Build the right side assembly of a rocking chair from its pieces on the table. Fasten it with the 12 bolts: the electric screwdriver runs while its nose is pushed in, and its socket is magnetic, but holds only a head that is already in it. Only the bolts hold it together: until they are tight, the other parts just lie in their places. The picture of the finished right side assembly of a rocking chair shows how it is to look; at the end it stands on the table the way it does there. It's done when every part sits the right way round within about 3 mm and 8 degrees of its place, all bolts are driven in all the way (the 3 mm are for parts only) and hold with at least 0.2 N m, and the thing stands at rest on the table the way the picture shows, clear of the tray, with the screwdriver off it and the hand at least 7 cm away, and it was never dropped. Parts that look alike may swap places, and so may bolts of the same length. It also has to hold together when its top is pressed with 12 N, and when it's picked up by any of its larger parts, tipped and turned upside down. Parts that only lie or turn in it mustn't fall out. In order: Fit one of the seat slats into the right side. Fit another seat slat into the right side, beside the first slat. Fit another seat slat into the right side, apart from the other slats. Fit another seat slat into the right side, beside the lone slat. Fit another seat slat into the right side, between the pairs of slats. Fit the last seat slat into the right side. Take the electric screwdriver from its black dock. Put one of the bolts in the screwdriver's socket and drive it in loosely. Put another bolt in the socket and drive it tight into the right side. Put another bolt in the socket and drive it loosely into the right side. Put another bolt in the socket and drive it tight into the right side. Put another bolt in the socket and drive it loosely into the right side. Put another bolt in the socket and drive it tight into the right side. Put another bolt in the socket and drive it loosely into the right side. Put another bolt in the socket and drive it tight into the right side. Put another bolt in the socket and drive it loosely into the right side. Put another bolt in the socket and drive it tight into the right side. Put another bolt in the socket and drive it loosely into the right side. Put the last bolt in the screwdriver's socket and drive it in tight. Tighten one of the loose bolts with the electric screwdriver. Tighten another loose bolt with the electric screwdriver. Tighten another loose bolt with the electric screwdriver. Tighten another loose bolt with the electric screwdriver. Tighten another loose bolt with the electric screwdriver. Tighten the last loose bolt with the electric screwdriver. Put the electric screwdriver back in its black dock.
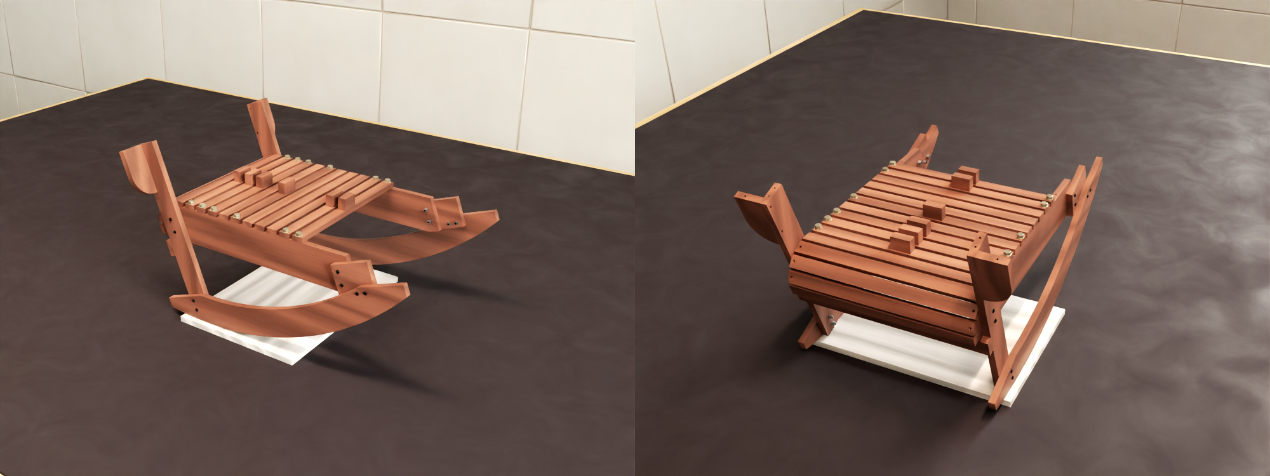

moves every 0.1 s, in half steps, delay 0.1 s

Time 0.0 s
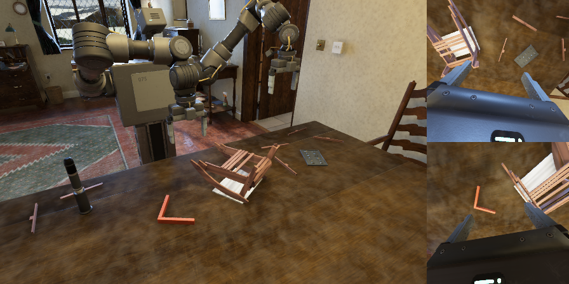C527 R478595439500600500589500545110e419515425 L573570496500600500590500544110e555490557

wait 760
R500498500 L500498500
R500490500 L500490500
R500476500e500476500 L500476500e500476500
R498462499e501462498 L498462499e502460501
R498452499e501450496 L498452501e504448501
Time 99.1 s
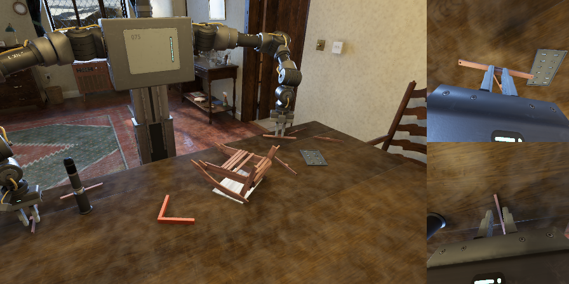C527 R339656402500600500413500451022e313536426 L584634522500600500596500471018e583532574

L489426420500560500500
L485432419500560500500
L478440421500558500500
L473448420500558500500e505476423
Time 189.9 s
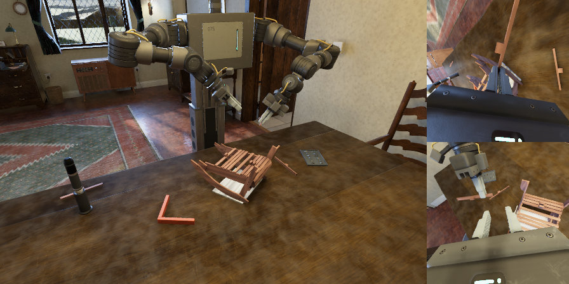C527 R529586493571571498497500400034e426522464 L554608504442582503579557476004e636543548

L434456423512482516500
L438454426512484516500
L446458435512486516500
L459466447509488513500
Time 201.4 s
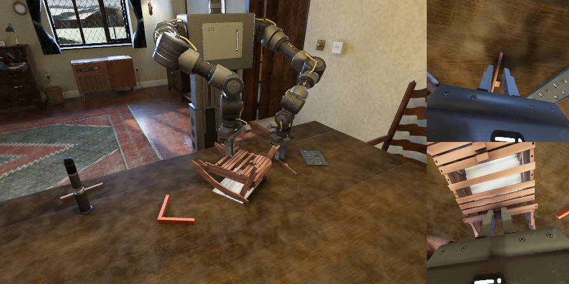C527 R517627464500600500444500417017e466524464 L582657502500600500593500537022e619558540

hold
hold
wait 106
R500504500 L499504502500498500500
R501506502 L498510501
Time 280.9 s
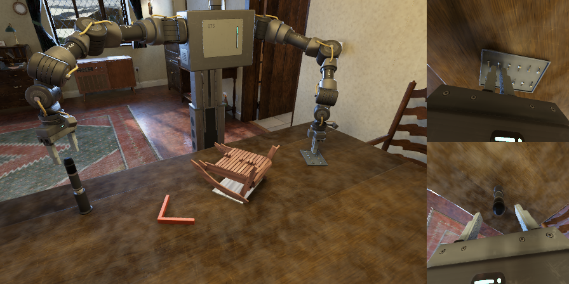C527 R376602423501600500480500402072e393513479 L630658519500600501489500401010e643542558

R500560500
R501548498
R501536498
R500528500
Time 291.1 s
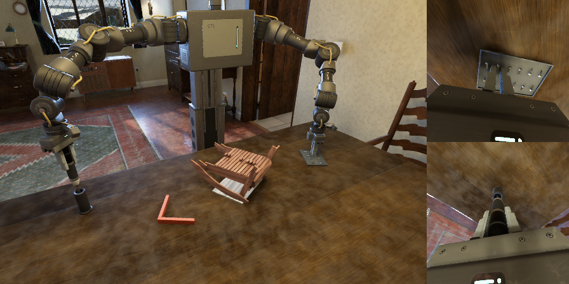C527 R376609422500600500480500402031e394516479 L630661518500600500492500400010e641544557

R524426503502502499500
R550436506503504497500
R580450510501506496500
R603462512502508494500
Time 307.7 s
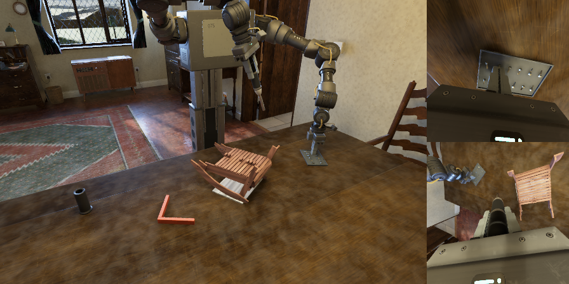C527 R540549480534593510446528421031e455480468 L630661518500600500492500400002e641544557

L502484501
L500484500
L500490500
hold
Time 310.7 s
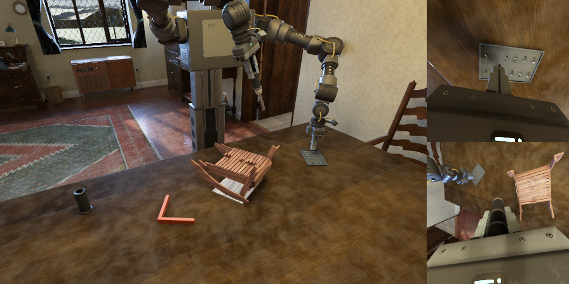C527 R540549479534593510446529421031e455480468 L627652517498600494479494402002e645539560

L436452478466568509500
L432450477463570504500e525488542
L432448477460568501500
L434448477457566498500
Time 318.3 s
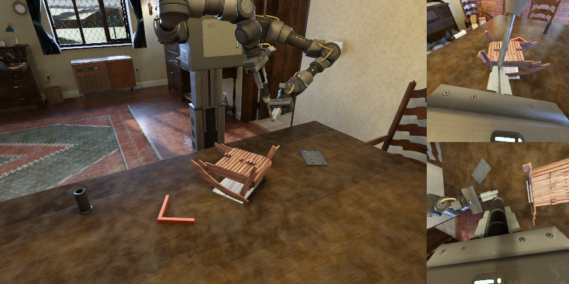C527 R552563494534593510446528421031e471487468 L567603498452538421423524559002e651546577

L498496499
L498496499504510501500
L498496499508526502500
L498496499512536503500
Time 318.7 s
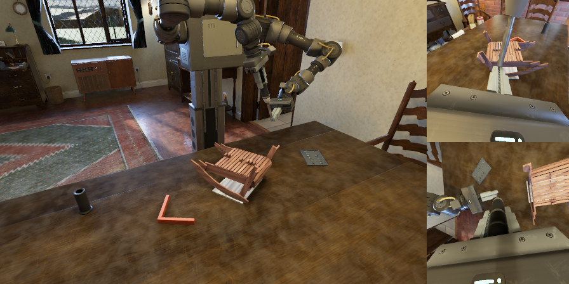C527 R552563494534593510446528421031e471487468 L566603498448539424426523563002e651545577

L498498499513538504500e505444468
Re501494502 L498498499515538504500
L498500499515538504500
L498498501513538504500
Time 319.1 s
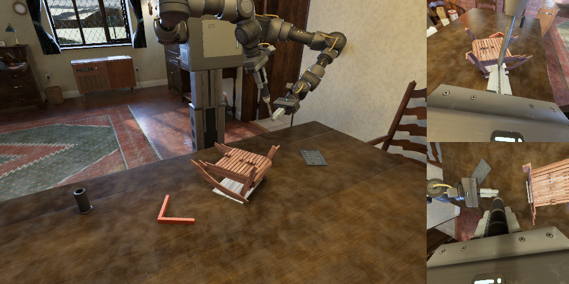C527 R552563494534593510445528421031e471487468 L566603498431544442442515580002e652534571

L498500501513538504500
L498498499513538504500e482490462
L499498498513538504500
L498500499513538504500
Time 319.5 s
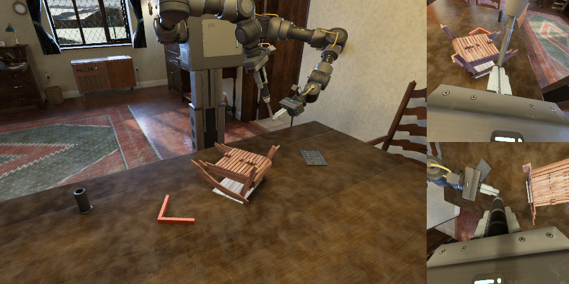C527 R552562494534594509445528421031e471486468 L566603498416546471469503595002e649529563

L498500499513540504500
L498500501513538504500
L498498499513538504500
L498500501513538504500
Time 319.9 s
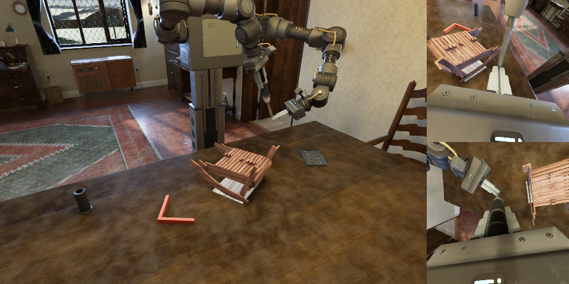C527 R552563494534594510445528421031e471486468 L566603498411545500497493600002e642527552

L500500500513538504500
L499502502515538504500
L499502502514538502500
L498500501510530501500
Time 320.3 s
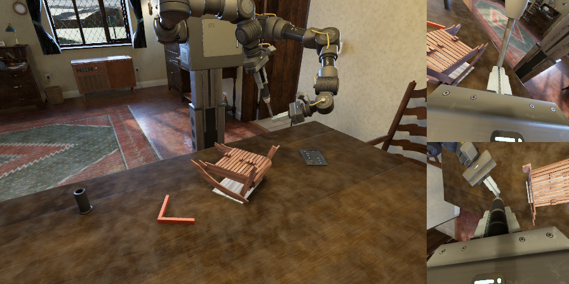C527 R552563494534594509445528421031e471486468 L566603498413540529524483596002e630527538

hold
hold
hold
L502498501
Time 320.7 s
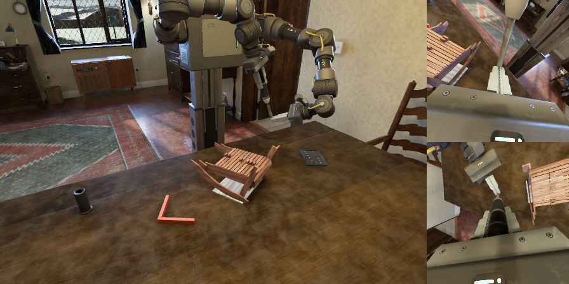C527 R552563494534593510445528421031e471487468 L566603498417539539534480592001e622528532

hold
hold
hold
hold
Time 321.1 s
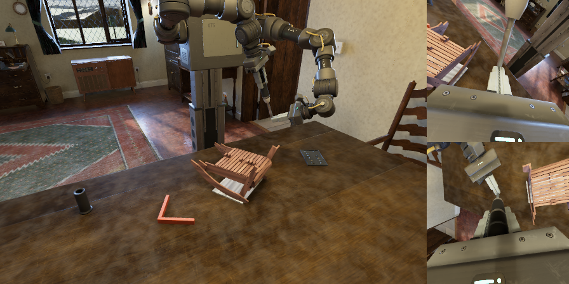C527 R552563494534594510445528421031e471486468 L566602498417539539533480592001e622527532

hold
hold
hold
hold
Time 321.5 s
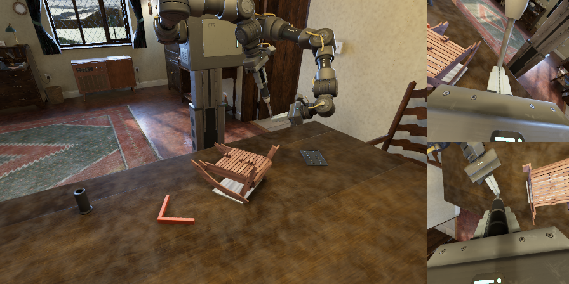C527 R552563494534594510445528421031e471486468 L566602498417539539533480592001e622527532

hold
hold
hold
hold
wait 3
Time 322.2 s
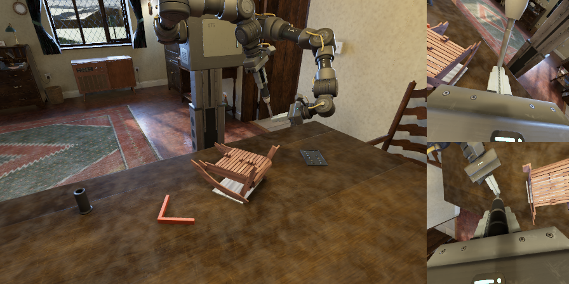C527 R552563494534594510445528421031e471486468 L566602498417539539533480592001e622527532

hold
hold
hold
hold
hold
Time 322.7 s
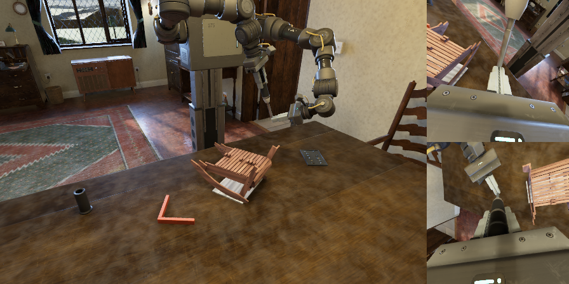C527 R552563494534594510445528421031e471486468 L566602498417539539533480592001e622527532

hold
hold
hold
hold
hold
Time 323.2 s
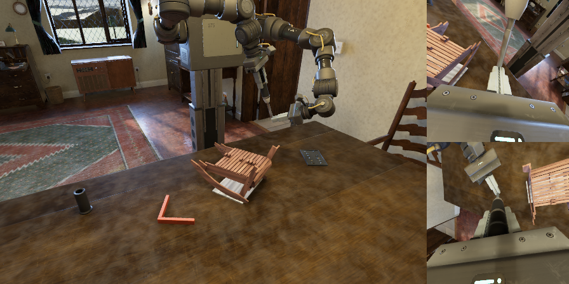C527 R552563494534594510445528421031e471486468 L566602498417539539533480592001e622527532

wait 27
L498502501500500500515
L498502501500500500509
L500500500
hold
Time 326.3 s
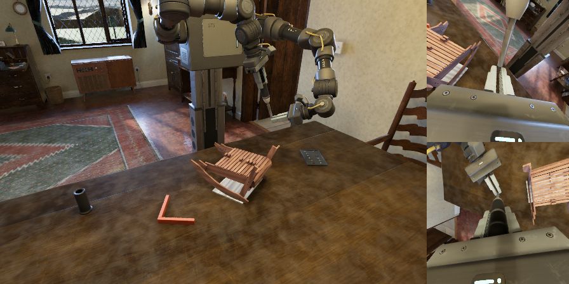C527 R552563494534594510445528421031e471486468 L566603498417539539533480592008e622528532

hold
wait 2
L511500497
L527500491
R494492492 L541480493498500491500
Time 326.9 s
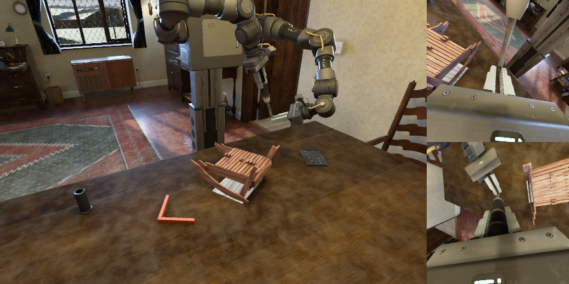C527 R552563494534593510446528421031e471487468 L567603498417539539533480592010e622528532

R489486478499500502500 L551454498493498479500
R479488450498500508500 L565440512490496468500
R470498423496500513500 L576448534489496459500e542376535
R463506402496500515500 L589466546487496457500e543394545
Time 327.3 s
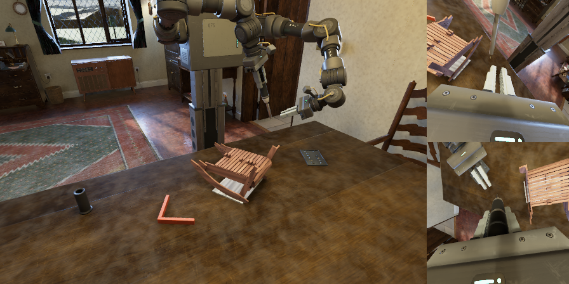C527 R550561489532594510445527421031e469485468 L577595497422551536529480593010e627515534

R461510394493500517500 L596488552489498459500e542424551
R462510392493502517500 L600516551489496459500e540456551
R461508394493502517500 L597540548487496457500e542482549
R461504396493500517500 L587562539485494456500e540512542
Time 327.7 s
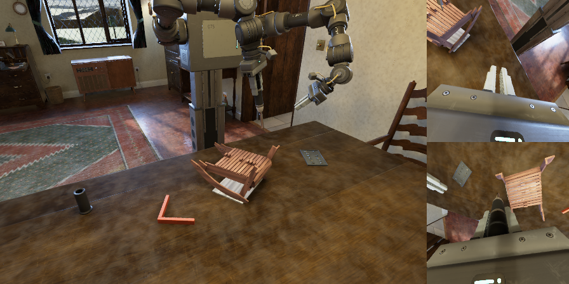C527 R543563471522597507443519420031e468484469 L594592506436572529522481596010e636498545

R461506396493500517500 L574584533487494457500e538542536
R463512394493500517500 L563596528488494461500e531562530
R467520397493500519500 L551602525489496466500e524572525
R474532416494500515500 L544606521489496466500
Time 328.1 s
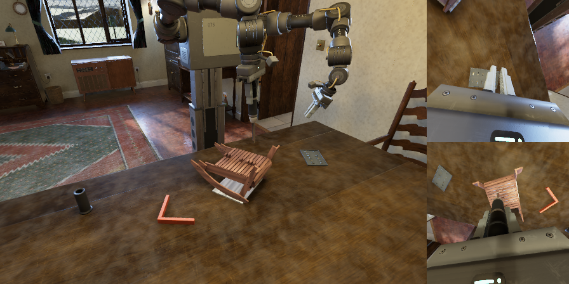C527 R534565446508600503441508420031e474482470 L612608514462591517511486598010e644505553

R481546441495500511500 L537608517487494465500
R489554466 L534606512484494467500
R494564486 L532608513484494467500e500580508
R499558496 L528602512487494471500
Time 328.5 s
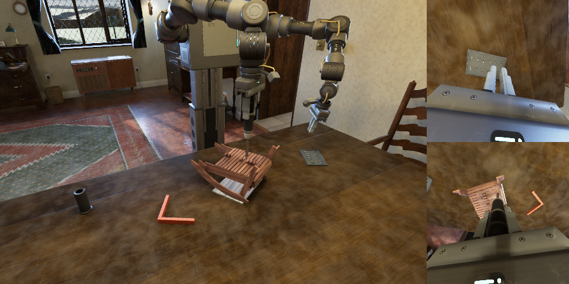C527 R530574433500600501440500420031e483489471 L620630517484598508505493600010e645518554

R502548501 L522592510489494478500
R504532501 L515580506494496486500
R499524502 L507570504
R498512501 L499554502
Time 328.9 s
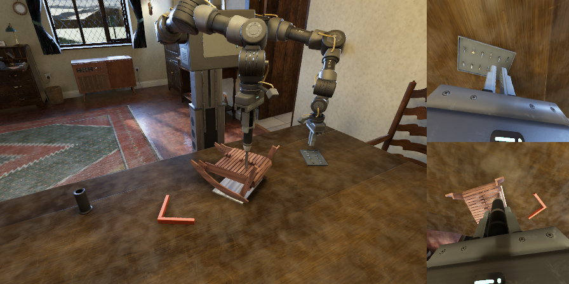C527 R530584432500600500440500420031e484497470 L625647519498600501501499600010e643532555

R498504501 L498536501
L498520501
L498508499
hold
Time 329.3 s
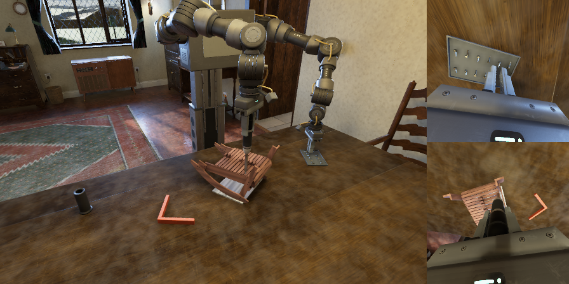C527 R530587432500600500440500420031e484498470 L625658519500600500501500600010e641539553

hold
hold
hold
hold
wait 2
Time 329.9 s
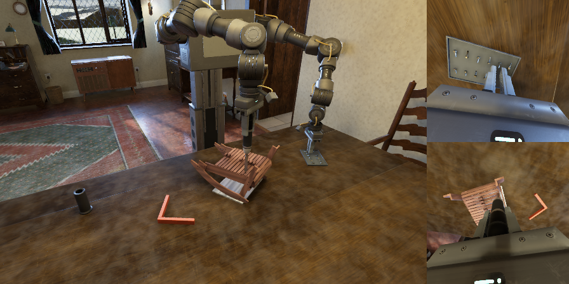C527 R530587432500600500440500420031e484498470 L625658519500600500501500600010e640539553

hold
hold
hold
hold
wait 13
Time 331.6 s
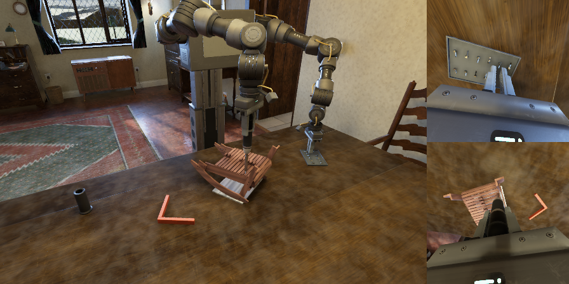C527 R530587432500600500440500420031e484498470 L625658519500600500501500600010e640539553

hold
hold
hold
hold
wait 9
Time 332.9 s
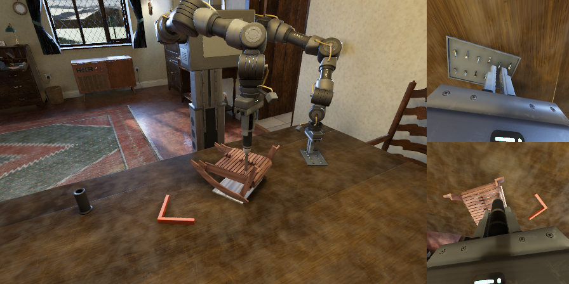C527 R530587432500600500440500420031e484498470 L625658519500600500501500600010e640539553

hold
hold
hold
hold
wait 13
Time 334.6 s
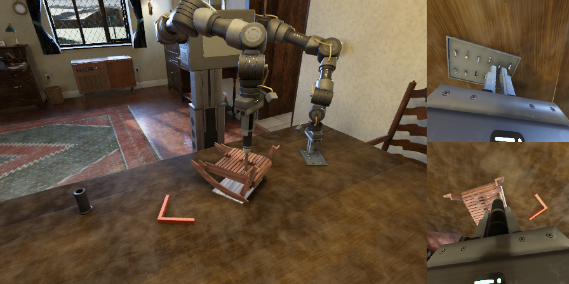C527 R530587432500600500440500420031e484498470 L625658519500600500501500600010e640539553

hold
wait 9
R498500501
R498504501
R496504501
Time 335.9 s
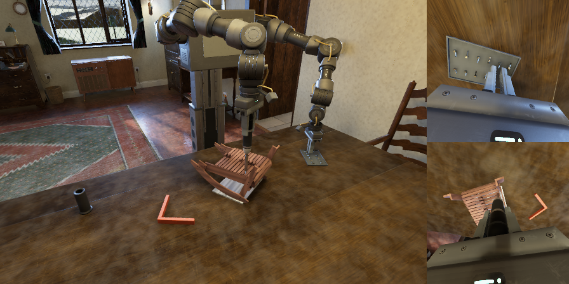C527 R530587432500600500440500420031e483498470 L625658519500600500501500600010e640539553

R498502499
hold
R500500500
hold
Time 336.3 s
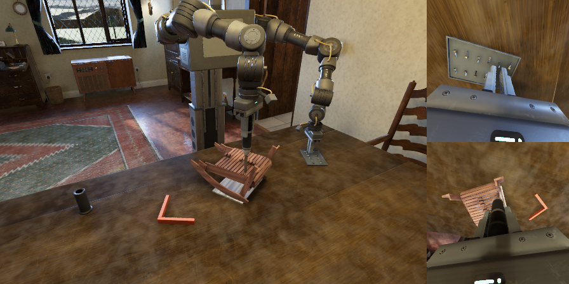C527 R529588432500600500440500420031e483499470 L625658519500600500501500600010e640539553

R499500502
hold
hold
R498500499
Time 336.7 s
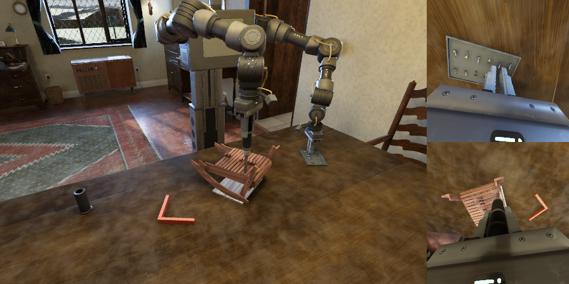C527 R529588432500600500440500420031e483499470 L625658519500600500501500600010e640539553

hold
R499500502
R501500502
hold
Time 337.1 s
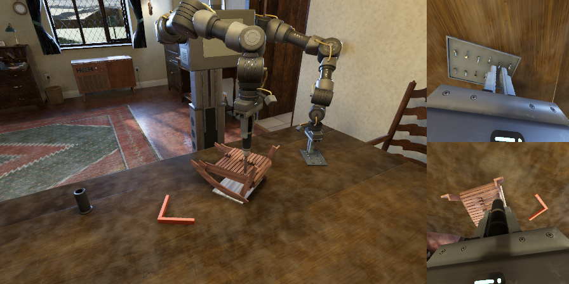C527 R529589432500600500440500420031e483499470 L625658519500600500501500600010e640539553

hold
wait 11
R498498501
R498500499
R498500499
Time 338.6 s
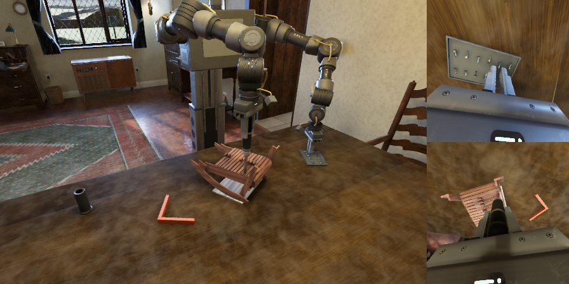C527 R529589432500600500440500420031e483499470 L625658519500600500501500600010e640539553

R500500500
hold
R499500502
hold
hold
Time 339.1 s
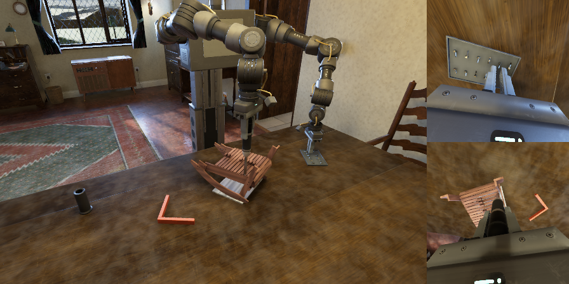C527 R529590432500600500440500420031e483500469 L625658519500600500501500600010e640539553

hold
R500498500
R500500500
hold
R499500502
hold
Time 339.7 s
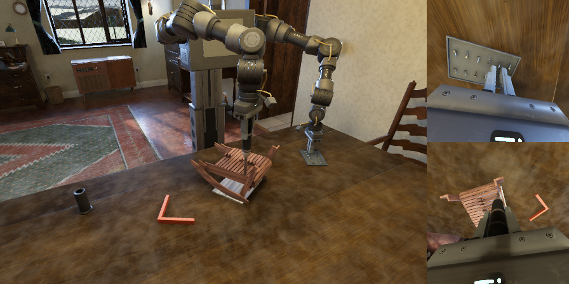C527 R529590432500600500440500420031e483500469 L625658519500600500501500600010e640539553

hold
hold
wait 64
R498502501
hold
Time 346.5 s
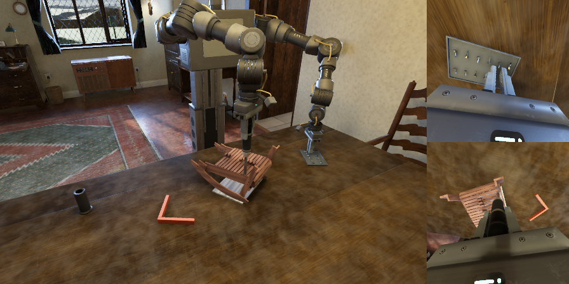C527 R529590432500600500440500420031e483500469 L625658519500600500501500600010e640539553

R497502503
R497502503
hold
hold
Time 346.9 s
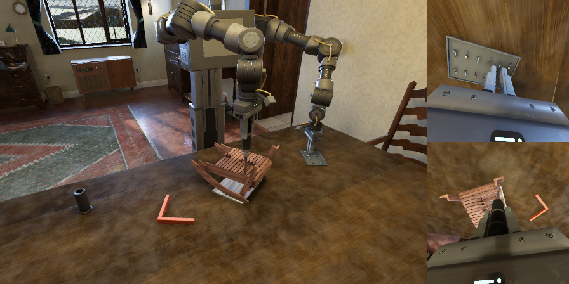C527 R529590432501600499440500420031e482500469 L625658519500600500501500600010e640539553

R498502499
hold
R500502500
R500502500501500502500
hold
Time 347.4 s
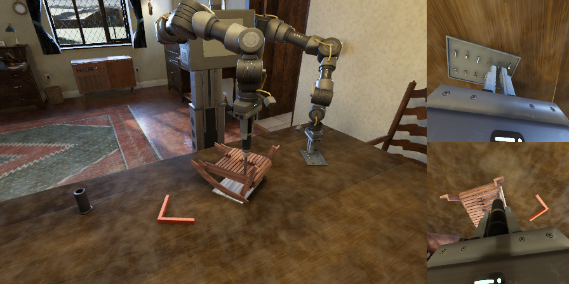C527 R529590432501600500440500420031e482500469 L625658519500600500501500600010e640539553

hold
hold
hold
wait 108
L500504500
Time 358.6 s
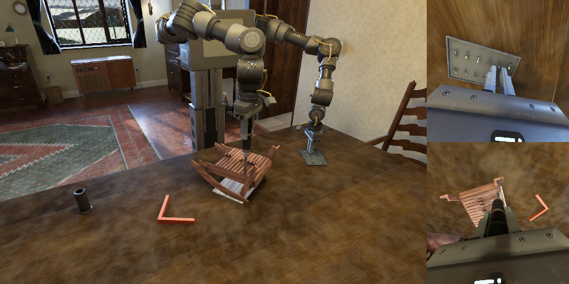C527 R529590432500600500440500420031e483500469 L625658519500600500501500600010e640539553

R499504502 L500508500
L500510500
R500506500 L500508500
R500506500 L500508500
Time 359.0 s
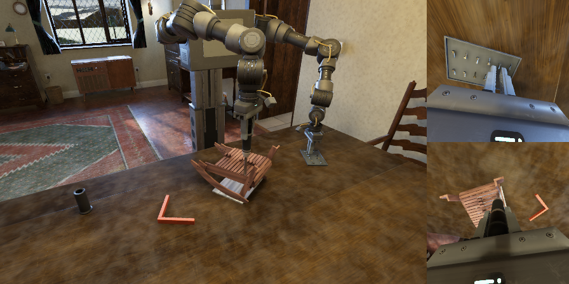C527 R529590432500600500440500420031e483500469 L625659519500600500501500600010e640540553

L500508500
R499506502 L500506500
R498506499 L498504499
R498506499 L498504499
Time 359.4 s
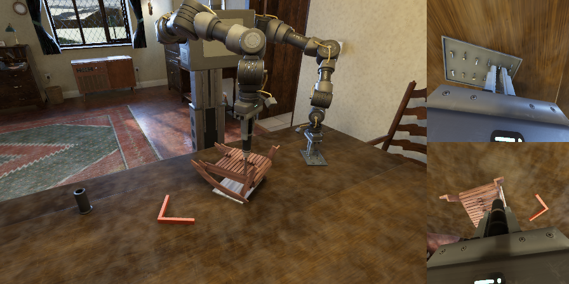C527 R529591432500600500440500420031e484501470 L625661519500600500501500600010e639541553

hold
R500506500 L501502498
L501502498500500500490
R500506500
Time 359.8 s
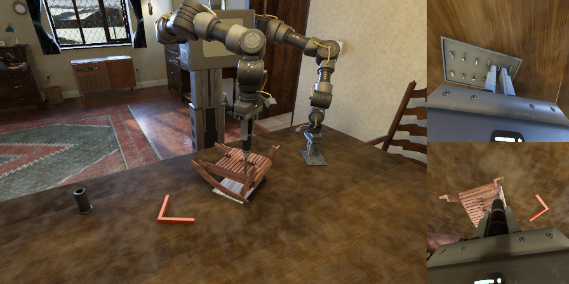C527 R529591432500600500440500420031e484501470 L625661519500600500501500600010e639541553

hold
hold
R498506499
hold
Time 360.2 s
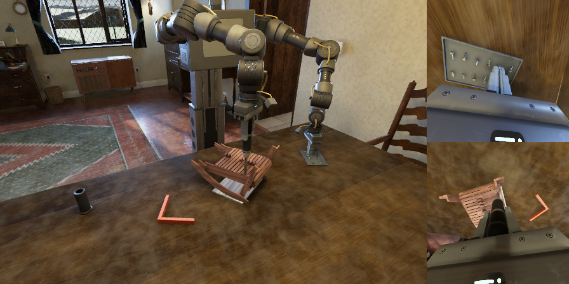C527 R529591432500600500440500420031e484501470 L625661519500600500501500600001e639541553

hold
hold
L500500500
L500498500
